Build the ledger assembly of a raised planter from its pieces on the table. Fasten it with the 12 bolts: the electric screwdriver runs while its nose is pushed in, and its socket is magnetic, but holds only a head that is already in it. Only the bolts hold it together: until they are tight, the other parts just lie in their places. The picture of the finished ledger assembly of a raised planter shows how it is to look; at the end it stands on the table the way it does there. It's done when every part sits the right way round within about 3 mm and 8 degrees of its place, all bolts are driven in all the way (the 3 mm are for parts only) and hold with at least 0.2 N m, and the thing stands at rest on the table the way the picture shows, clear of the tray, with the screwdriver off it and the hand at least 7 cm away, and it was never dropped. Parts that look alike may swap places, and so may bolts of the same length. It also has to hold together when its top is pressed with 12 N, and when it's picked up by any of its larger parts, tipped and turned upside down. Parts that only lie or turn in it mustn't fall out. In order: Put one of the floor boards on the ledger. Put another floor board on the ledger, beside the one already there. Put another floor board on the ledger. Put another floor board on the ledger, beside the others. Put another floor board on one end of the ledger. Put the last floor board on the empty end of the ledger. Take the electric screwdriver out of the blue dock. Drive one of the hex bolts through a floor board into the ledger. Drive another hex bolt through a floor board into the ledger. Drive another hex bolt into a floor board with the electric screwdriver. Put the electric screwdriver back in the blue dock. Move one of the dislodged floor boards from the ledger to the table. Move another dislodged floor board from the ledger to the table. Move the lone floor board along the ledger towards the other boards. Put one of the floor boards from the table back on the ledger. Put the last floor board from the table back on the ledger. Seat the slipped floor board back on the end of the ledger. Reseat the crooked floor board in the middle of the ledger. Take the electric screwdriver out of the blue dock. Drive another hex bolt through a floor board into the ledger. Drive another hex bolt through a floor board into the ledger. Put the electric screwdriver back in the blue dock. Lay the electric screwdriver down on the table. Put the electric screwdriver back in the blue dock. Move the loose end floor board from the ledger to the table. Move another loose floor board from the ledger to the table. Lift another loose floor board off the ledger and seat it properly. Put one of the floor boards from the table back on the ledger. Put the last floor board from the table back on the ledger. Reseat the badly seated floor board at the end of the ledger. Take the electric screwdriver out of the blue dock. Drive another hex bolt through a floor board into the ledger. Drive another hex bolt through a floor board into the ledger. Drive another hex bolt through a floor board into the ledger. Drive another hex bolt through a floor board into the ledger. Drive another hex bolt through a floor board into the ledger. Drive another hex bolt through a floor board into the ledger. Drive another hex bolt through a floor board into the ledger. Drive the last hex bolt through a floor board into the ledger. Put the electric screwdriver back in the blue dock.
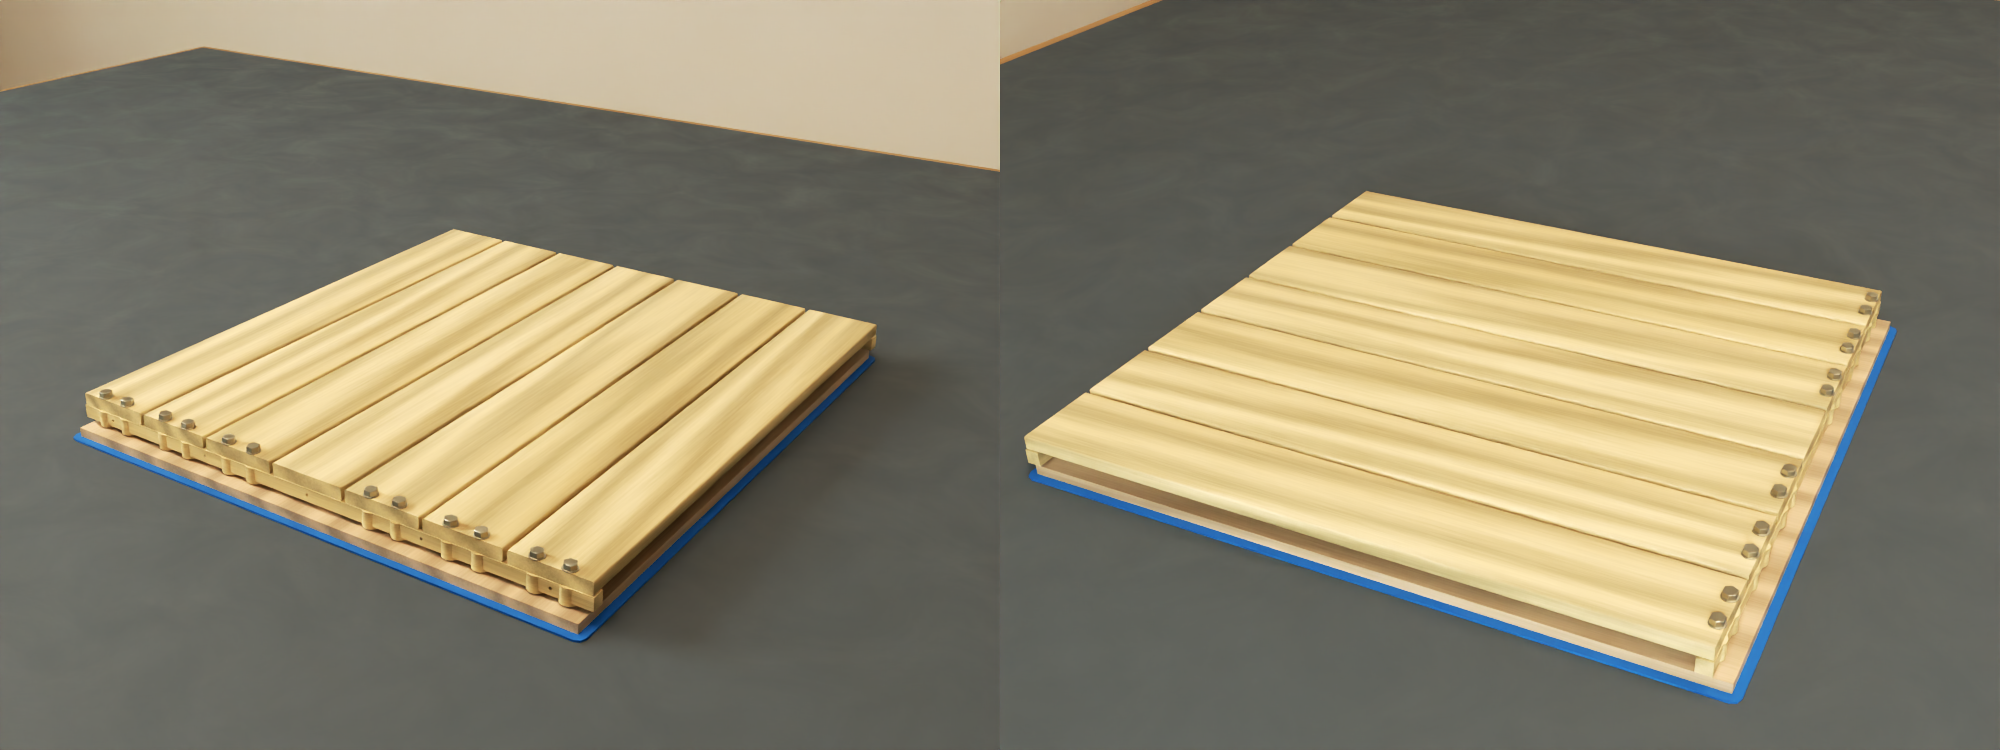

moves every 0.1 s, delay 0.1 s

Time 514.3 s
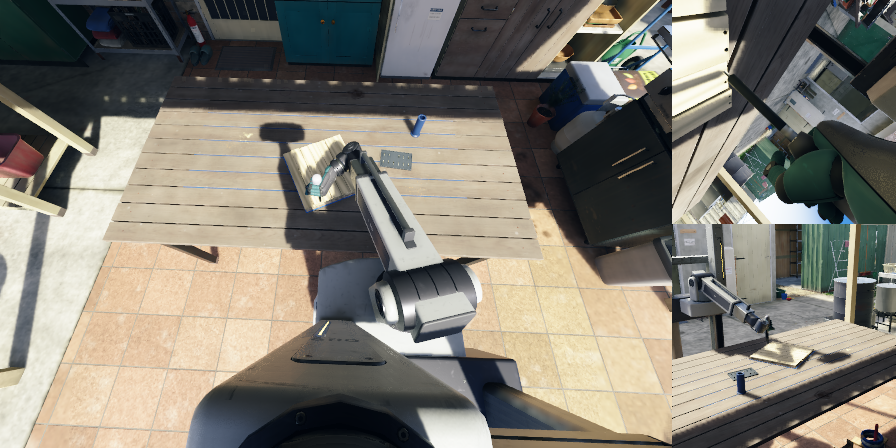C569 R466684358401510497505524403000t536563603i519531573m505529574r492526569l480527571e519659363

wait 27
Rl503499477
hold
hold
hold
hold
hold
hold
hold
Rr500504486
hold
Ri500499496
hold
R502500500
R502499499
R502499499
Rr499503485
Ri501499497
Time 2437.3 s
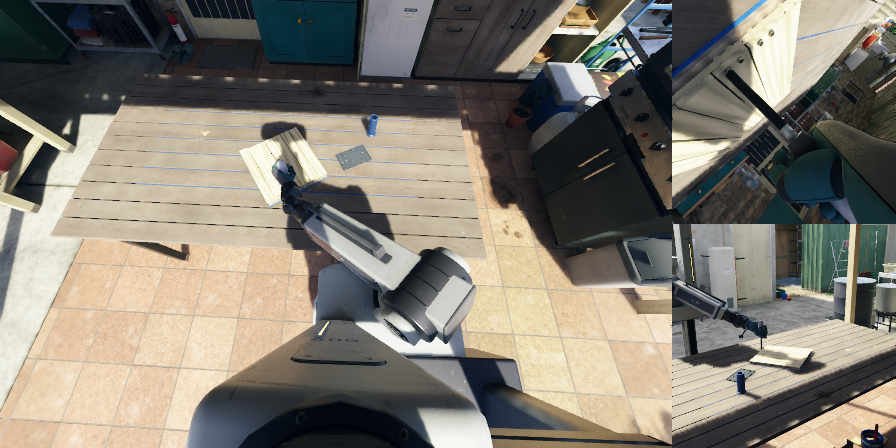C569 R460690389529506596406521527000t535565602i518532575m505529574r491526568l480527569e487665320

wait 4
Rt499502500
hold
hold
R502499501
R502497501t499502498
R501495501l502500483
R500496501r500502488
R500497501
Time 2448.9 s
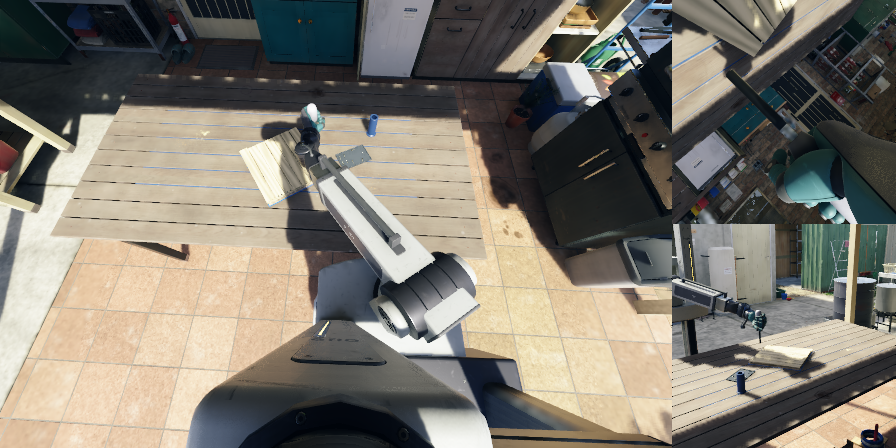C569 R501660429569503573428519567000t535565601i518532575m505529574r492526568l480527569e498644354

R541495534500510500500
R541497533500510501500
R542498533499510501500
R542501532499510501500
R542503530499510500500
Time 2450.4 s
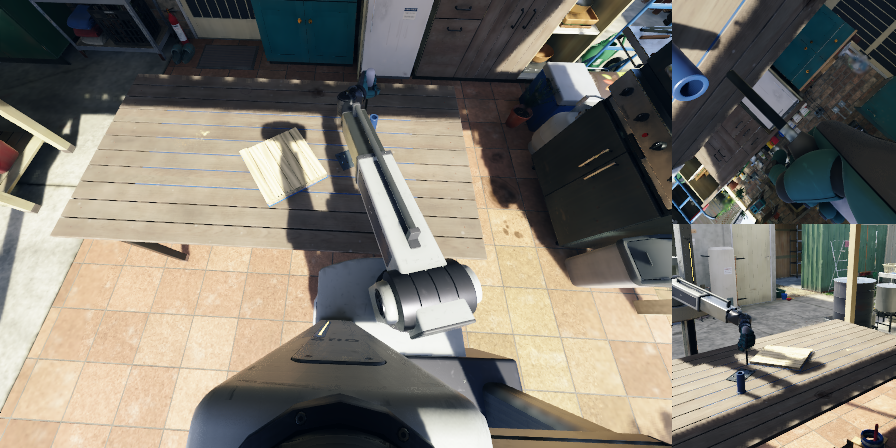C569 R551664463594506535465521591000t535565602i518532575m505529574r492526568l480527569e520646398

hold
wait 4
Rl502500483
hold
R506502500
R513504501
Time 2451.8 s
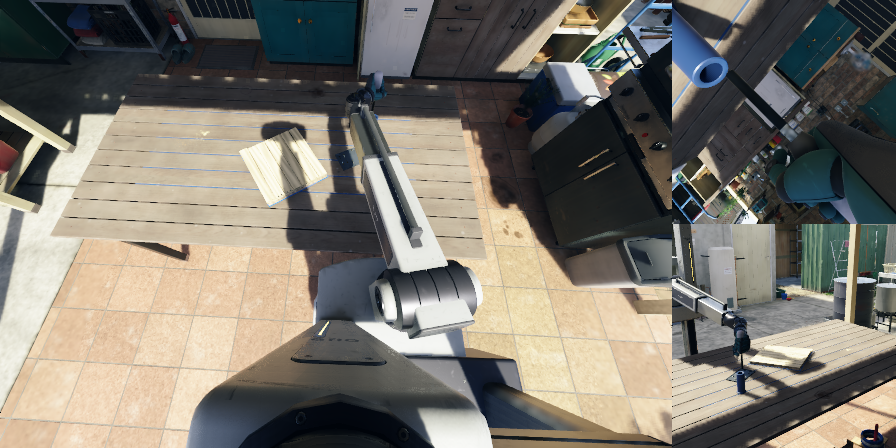C569 R561667465594506535465521591000t535566601i518532575m505529574r492526568l480527569e528649399

R507511500t499501500
R502512499
R501510500
R501509501
R501509500
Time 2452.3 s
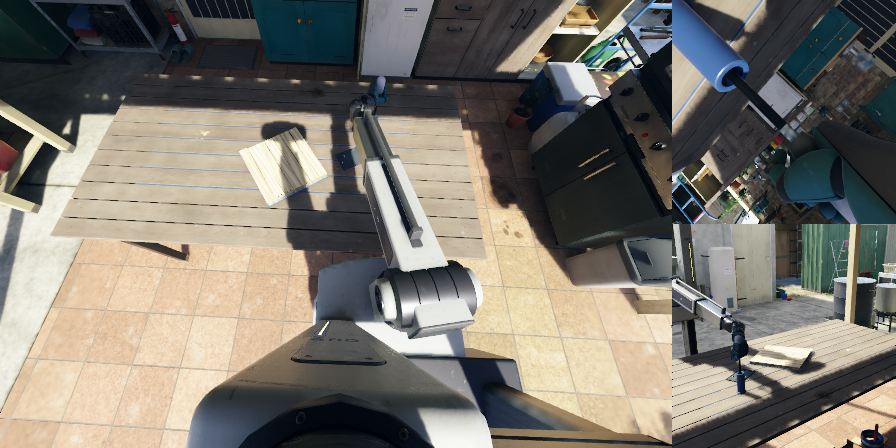C569 R563674465594506535465521591000t535565601i518532575m505529574r492526568l480527569e529654399

R501506500
R501502500
R501500500
hold
Rt499501500
R501503500
R501510500
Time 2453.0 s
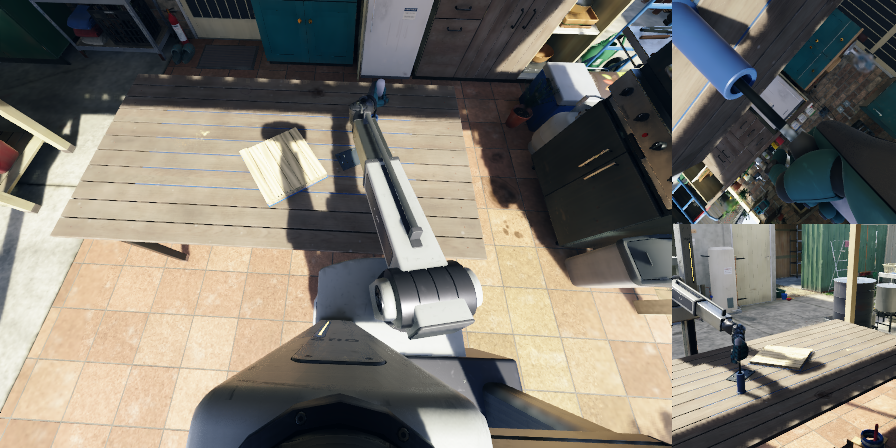C569 R563675465594506535465521591000t535565602i518532575m505529574r492526568l480527569e529656399

R501516500
R500520501t499502500
R500521501
R500520501
R501520500
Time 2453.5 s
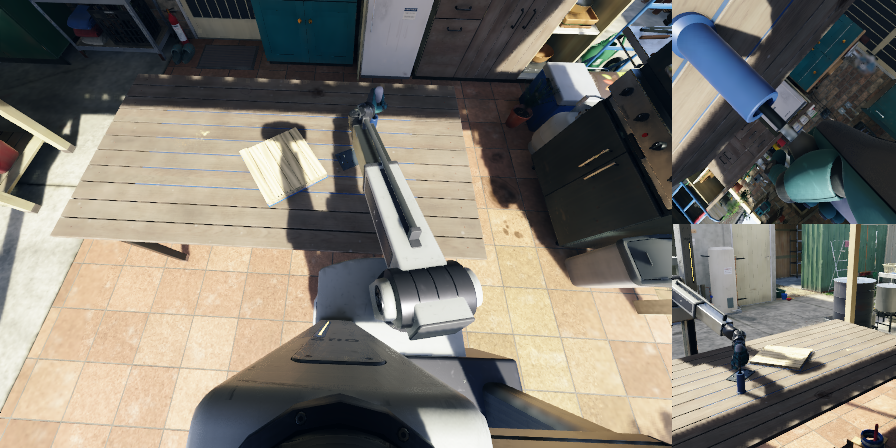C569 R563685465594506535465521591000t536565603i518532575m505529574r492526568l480527569e529666400

R501520500t498502498
R501516500
hold
R501501500
hold
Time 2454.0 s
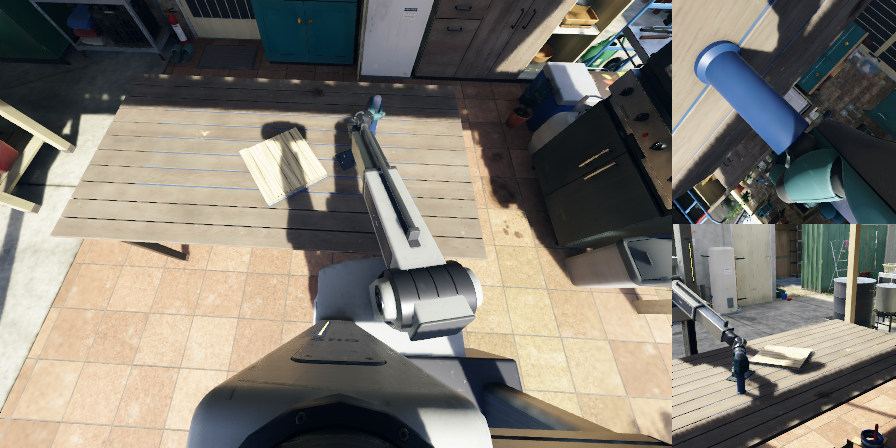C569 R563693465594506535465521591000t535565602i518532575m505529574r492526568l480527569e529671400

hold
Rt499502499
R501501500
R501502500
R500503500
R500503500
R501503500
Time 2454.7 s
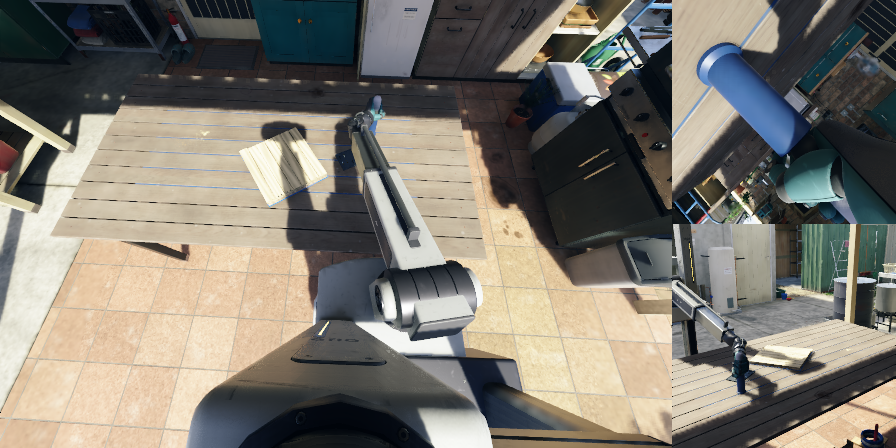C569 R563694465594506535465521591000t535565602i518532575m505529574r492526568l480527569e529672400

R501503500
R500504500
R500504500
R500499500
hold
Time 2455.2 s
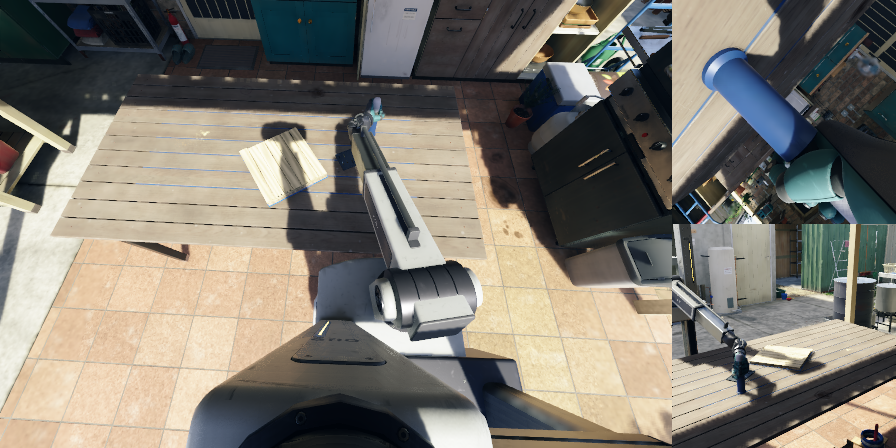C569 R563695465593506535464521591000t535565602i518532575m505529574r492526568l480527569e529673400

hold
hold
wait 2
Rt499499501i501500502r501500500l501501499
Rt499489508i501504519m500502509r500500503
Rt494468519i503526542m500517532r499505523l501501507
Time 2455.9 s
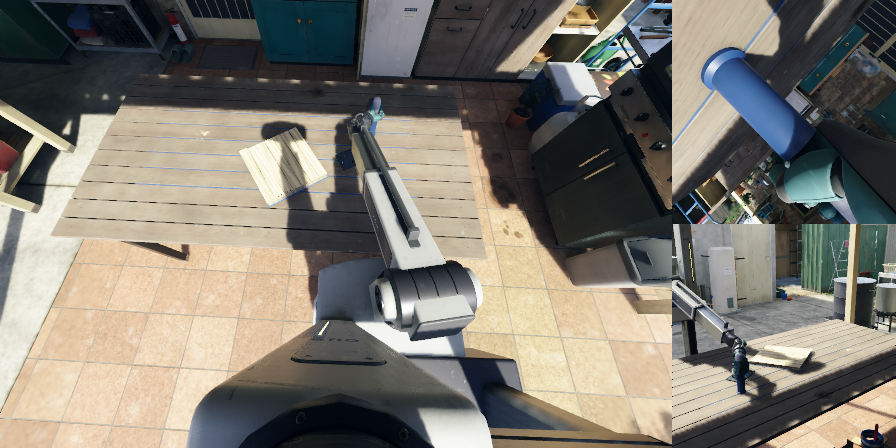C569 R563695465593506535465521591000t535562604i519532578m505529576r492526571l480529571e529673400

Rt490445520i504551545m499550547r495534547l496519527
Rt483441513i504564527m501563538r495566547l492550533
Rt485456503i501543507m500558517r497572526l490565521
Rt490474498i498523498m498526503l494554502
Rt495489498i498510498m499515499r501519497l499529492
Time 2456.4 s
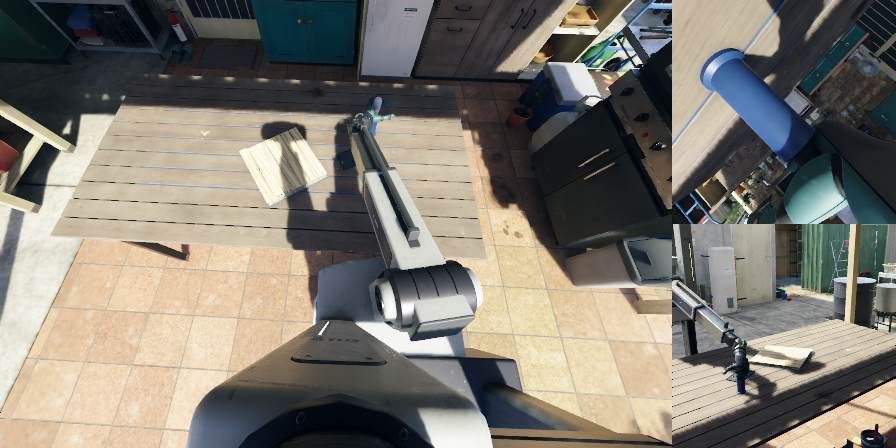C569 R563695465594506535465521591082t519498624i523595621m505595624r487593623l471583606e529673400

Ri499507498r500507498l501512494
R500500500m499506499
R495500498
R490500496
R487500495
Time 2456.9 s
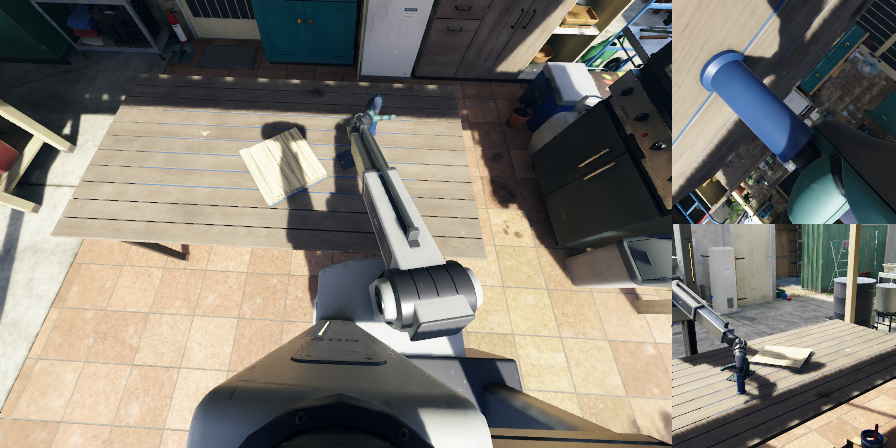C569 R560695464594506535465521591093t515490622i521603619m504605623r487605620l471602598e527673399

R485500495
R480500493
R473500491
R469500489
R469500489
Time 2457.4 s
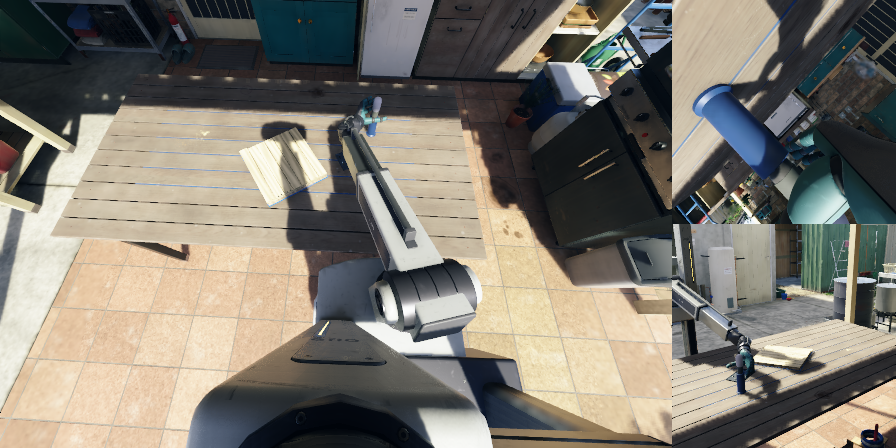C569 R549695460593506535465521591093t515490622i521603619m504605623r487605620l471602598e516673395

R469500490
R472500491
R484500495
hold
hold
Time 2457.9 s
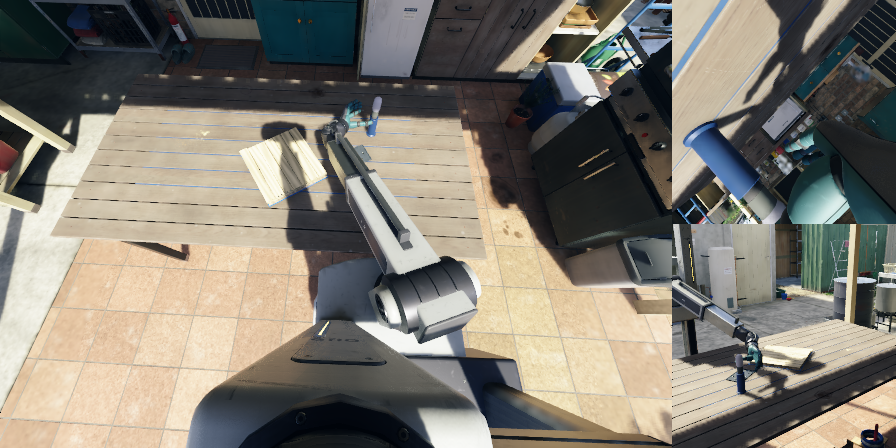C569 R536695456594506535465521591093t515490622i521603619m504605623r487605620l471602598e507673392

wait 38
Ri499500500m500488501r500495501l500499501
Ri497500500m500462495r500470502l501486506
Ri495500500m501446481r501446489l504458505
Rm502447466r503439467l508440487
Rm503468470r504456458l510447467
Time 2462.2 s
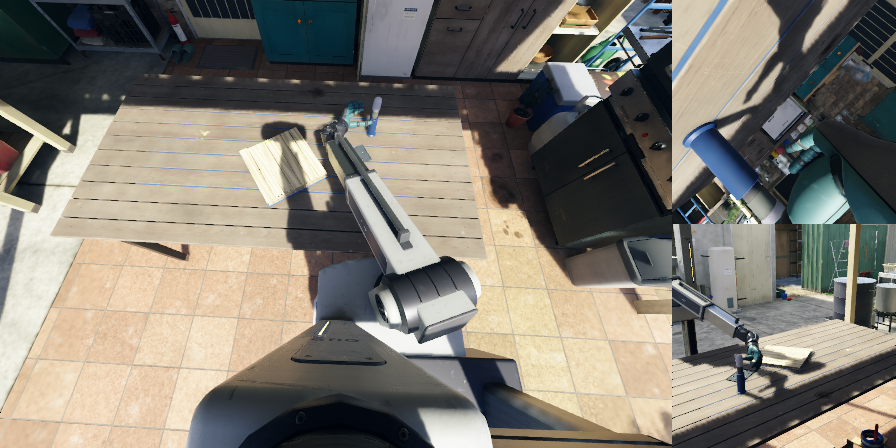C569 R536695456594506535465521591076t515490622i517603619m503559613r488564617l473574606e507673392

Ri499500500r502481473l506471471
Rm500496492r501495490l503491482
Rr500499497l502498496
R500499499500500501500t500501500i500499501r501498494l501499496
R495494495500501502500t500505500i500496502
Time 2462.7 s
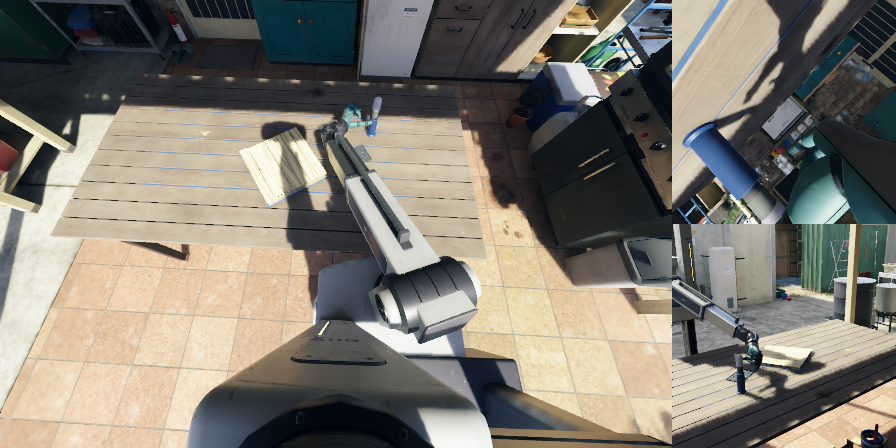C569 R536695456594506535465521591064t515490622i516603619m506537587r491533583l482533574e507672392

R489490491499502504500t500508500i500493502
R482492486498503509500t499510500i499491503
R477495482497505513500t499510499i499490501
R472496478497506516500t500510493i500491496
R470497476497506517500t500511488i500491491
